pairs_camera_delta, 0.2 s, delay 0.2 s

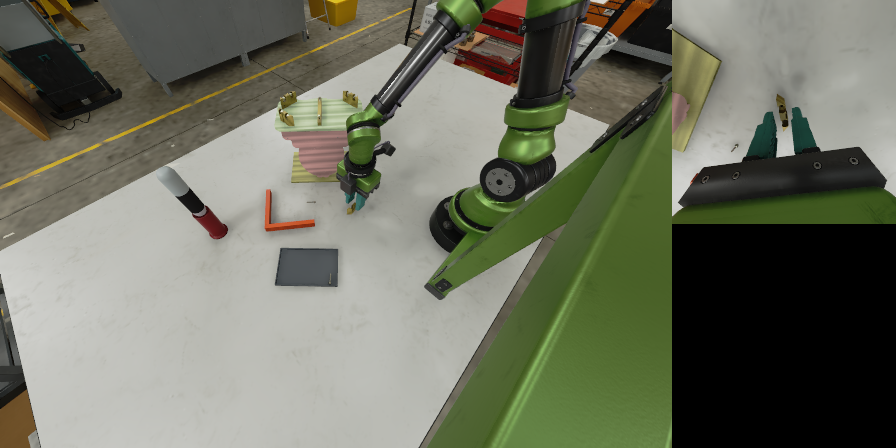R 52 -62 605, 0 51 86, 74 58 -35, 24. Camera 1291, 0 -51 -86

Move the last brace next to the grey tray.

position x=+1 y=+3 z=+5 rotation rx=+0.1 ry=+0.1 rz=+0.1
